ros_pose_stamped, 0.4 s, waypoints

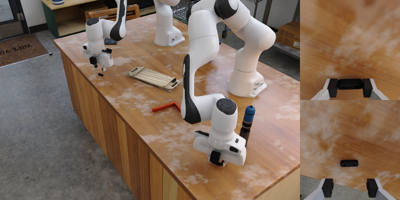R 632 -208 57, 0 0 -100, -37 93 0, 50. L 540 674 25, -1 0 -100, -46 89 1, 36. Camera 1173 1180 917, -43 -67 -60, -84 55 -2
right_pose: {position: {x: 0.6322, y: -0.2084, z: 0.0574}, orientation: {x: 0.189, y: -0.982, z: -0.002, w: 0.002}}
right_gripper: {position: 0.0496}
left_pose: {position: {x: 0.5401, y: 0.6743, z: 0.0245}, orientation: {x: 0.236, y: -0.972, z: -0.002, w: 0.003}}
left_gripper: {position: 0.0360}

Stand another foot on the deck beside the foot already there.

right_pose: {position: {x: 0.6321, y: -0.2084, z: 0.0575}, orientation: {x: 0.189, y: -0.982, z: -0.002, w: 0.002}}
left_pose: {position: {x: 0.5412, y: 0.6350, z: 0.0539}, orientation: {x: 0.220, y: -0.975, z: -0.001, w: 0.006}}
left_gripper: {position: 0.0261}
